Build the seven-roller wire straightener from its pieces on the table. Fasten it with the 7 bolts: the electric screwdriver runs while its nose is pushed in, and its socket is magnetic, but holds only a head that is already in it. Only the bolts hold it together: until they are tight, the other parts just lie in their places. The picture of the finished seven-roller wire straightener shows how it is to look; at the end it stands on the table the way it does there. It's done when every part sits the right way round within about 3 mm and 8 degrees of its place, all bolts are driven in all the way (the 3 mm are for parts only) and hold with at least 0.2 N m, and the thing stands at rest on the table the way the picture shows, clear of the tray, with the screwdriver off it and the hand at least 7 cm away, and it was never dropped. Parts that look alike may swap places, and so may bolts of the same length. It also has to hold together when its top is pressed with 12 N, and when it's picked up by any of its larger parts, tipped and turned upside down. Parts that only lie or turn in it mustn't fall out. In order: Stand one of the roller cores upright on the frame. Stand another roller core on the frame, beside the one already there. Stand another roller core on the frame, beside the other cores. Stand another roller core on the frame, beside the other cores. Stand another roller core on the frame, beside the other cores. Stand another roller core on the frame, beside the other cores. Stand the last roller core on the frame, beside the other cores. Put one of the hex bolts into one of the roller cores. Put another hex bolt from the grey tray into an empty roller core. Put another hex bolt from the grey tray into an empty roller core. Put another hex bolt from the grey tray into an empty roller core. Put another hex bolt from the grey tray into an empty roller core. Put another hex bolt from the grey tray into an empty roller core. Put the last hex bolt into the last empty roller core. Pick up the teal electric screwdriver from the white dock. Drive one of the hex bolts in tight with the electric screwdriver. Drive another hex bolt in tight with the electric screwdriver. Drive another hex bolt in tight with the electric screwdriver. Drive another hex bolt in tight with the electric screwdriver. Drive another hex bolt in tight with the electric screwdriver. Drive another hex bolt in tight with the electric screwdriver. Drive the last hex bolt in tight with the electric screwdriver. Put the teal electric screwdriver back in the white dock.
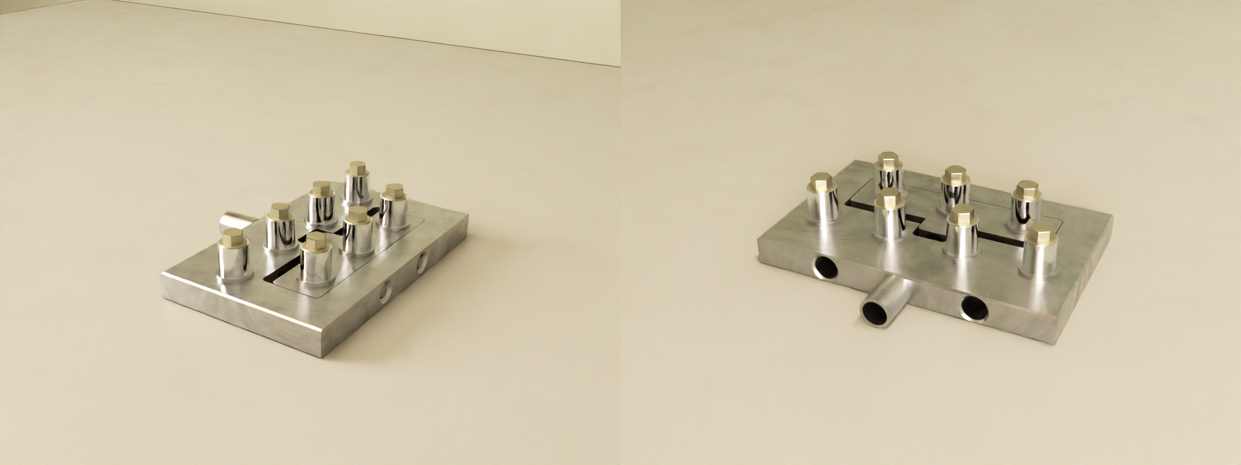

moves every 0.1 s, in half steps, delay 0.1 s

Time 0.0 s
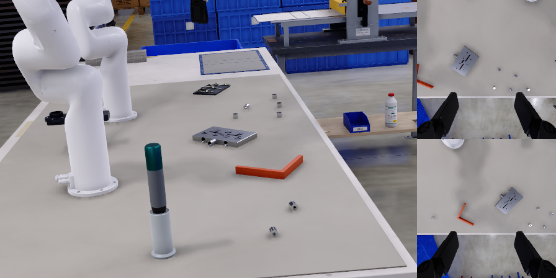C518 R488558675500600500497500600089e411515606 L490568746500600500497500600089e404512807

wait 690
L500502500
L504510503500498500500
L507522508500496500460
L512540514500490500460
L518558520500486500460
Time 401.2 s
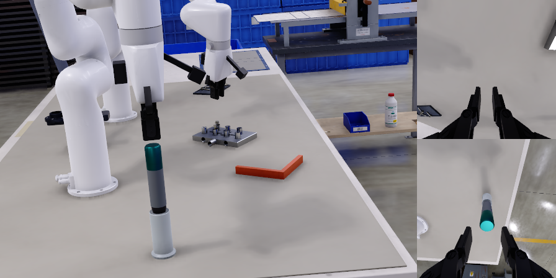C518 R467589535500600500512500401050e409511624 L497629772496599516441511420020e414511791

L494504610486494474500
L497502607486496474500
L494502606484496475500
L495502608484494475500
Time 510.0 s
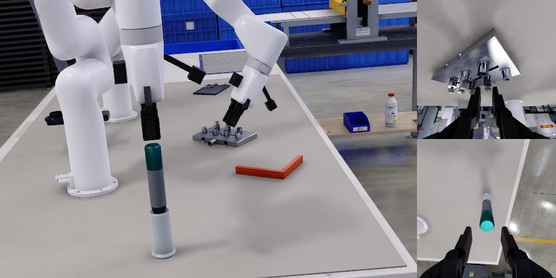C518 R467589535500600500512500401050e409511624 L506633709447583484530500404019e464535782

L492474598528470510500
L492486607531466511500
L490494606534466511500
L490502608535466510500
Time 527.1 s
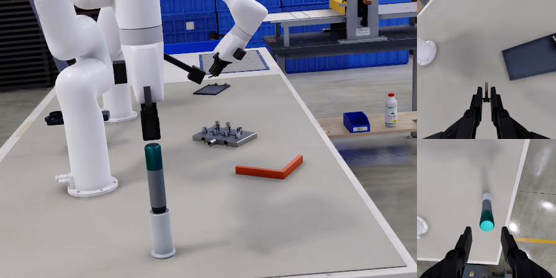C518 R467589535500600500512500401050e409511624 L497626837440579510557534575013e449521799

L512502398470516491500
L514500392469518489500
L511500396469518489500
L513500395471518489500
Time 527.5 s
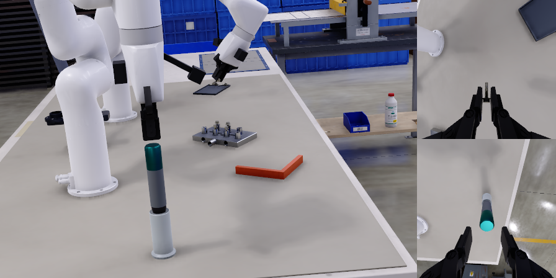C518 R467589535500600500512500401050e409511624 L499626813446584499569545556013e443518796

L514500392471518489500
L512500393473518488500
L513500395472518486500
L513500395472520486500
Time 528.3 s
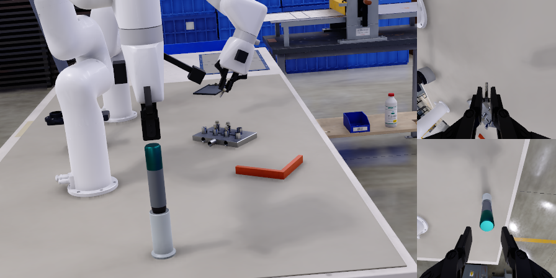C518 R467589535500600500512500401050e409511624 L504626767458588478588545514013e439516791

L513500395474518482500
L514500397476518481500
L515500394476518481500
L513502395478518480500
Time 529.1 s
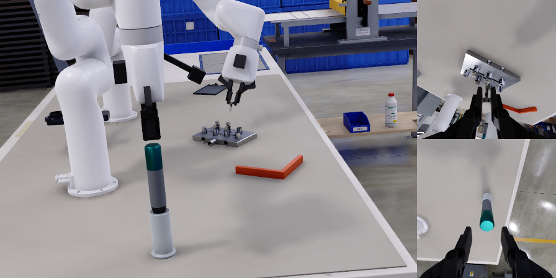C518 R467589535500600500512500401050e409511624 L509627722472586458595519475013e443519784

L515512410482514480500
L513516427484510484500
L506522453490506490500
L506520478494504494500
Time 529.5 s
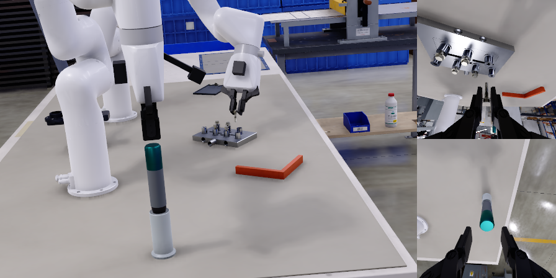C518 R467589535500600500512500401050e409511624 L511629705477583450593503463013e448523780

L502512492
L502502499499500498500
hold
hold
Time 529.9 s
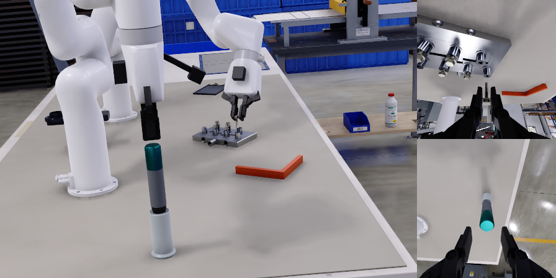C518 R467589535500600500512500401050e409511624 L511631703478583449593501462013e449523780

hold
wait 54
L500504500
L502508499499500498500
L499512498
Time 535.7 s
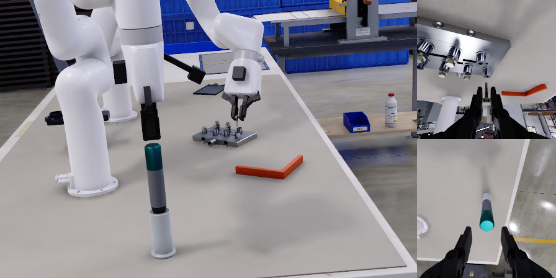C518 R467589535500600500512500401050e409511624 L512632703479583449593501463013e449524780

L499512498
L500510500
L500508500
L502506499
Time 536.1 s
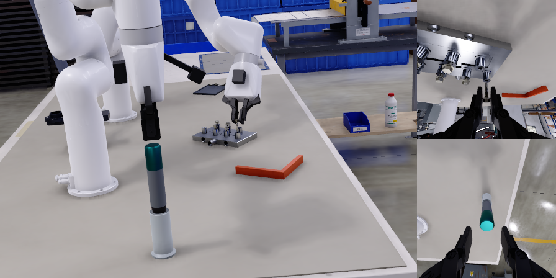C518 R467589535500600500512500401050e409511624 L511634703479583448593500462013e450524779

L500506500
L500506500
L500506500
L498508501
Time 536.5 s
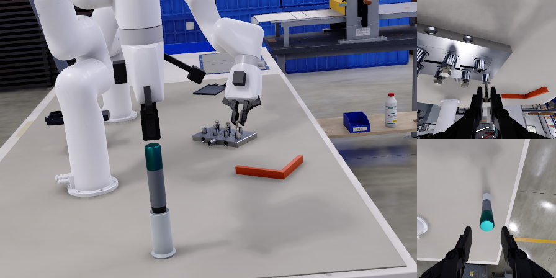C518 R467589535500600500512500401050e409511624 L512636703479583448593500463013e451525779

L499508503
L499510503
L501512502
L500510500
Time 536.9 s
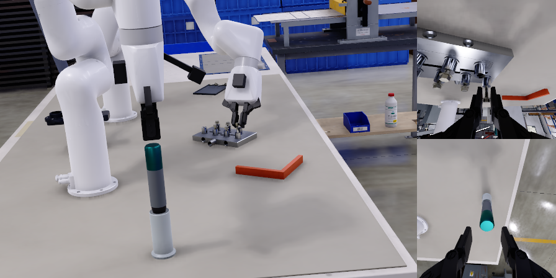C518 R467589535500600500512500401050e409511624 L511638703479583448593500462013e452525779

L500508500
L500508500501500497500
L500510500
L500506500500500500500
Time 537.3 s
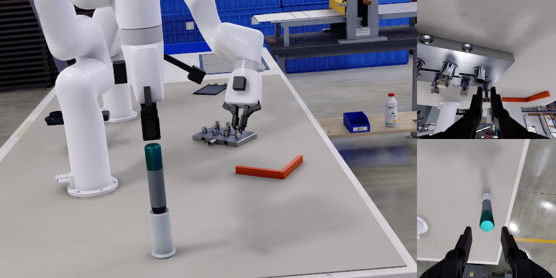C518 R467589535500600500512500401050e409511624 L512639703480583448593499463013e453526779

hold
hold
hold
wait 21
L500500500500500500514
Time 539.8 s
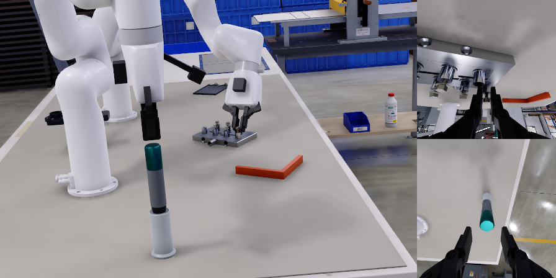C518 R467589535500600500512500401050e409511624 L512640703480583448593500463013e453526779

L500500500500500500510
hold
hold
L500496500
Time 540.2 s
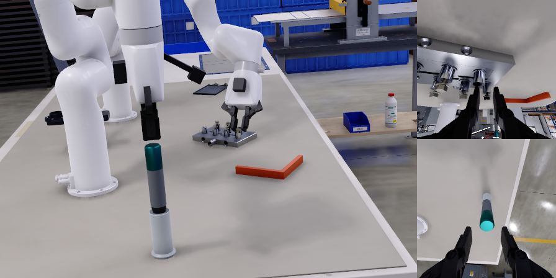C518 R467589535500600500512500401050e409511624 L512640703480583448593500463024e453526779

L500486500
L500470504500498500496
L500454521505496504500
L499448544508492510500
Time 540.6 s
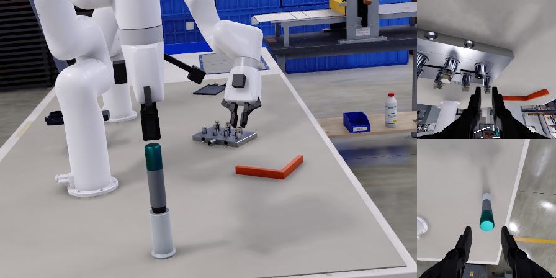C518 R467589535500600500512500401050e409511624 L511636704480583448593500463020e451525779

L498458576514486517500
L495476599520480523500
L495486612522478524500
L492494611524480523500
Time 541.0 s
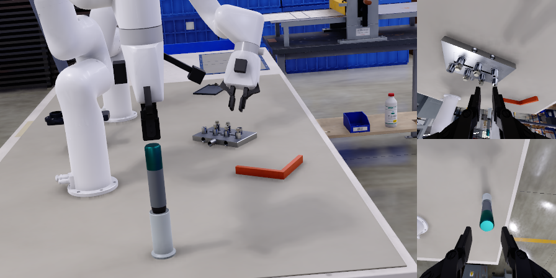C518 R467589535500600500512500401050e409511624 L511628723474586456596517478020e443519785

L493500613524478523500
L494502615524478523500
L495504617526478522500
L496506609526478522500
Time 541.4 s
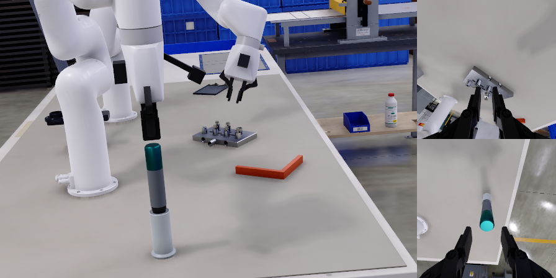C518 R467589535500600500512500401050e409511624 L510628744468588466594533495020e442518788

L495504612527478520500
L495504617527476520500
L497502611528478519500
L496504614528478519500
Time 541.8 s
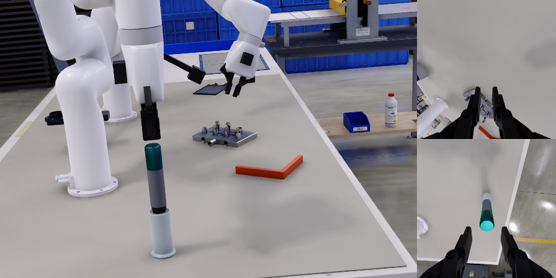C518 R467589535500600500512500401050e409511624 L509629768460589476588544518020e442518791

L497504611527478517500
L495504617529478516500
L495504612531478515500
L495504612531478515500
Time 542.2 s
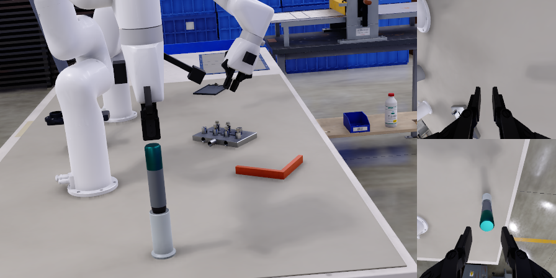C518 R467589535500600500512500401050e409511624 L508630794452587489576547544020e447520794

L496504614530478513500
L495504612532480512500
L497502611531480511500
L495504612534480511500
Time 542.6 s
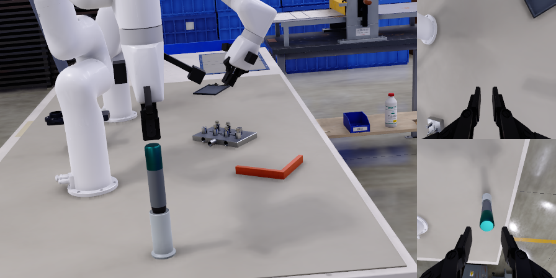C518 R467589535500600500512500401050e409511624 L508630818446584500563541566020e452524796

L495504612533480510500
L496504609533480510500
L495502612534480509500
L495502608533482507500
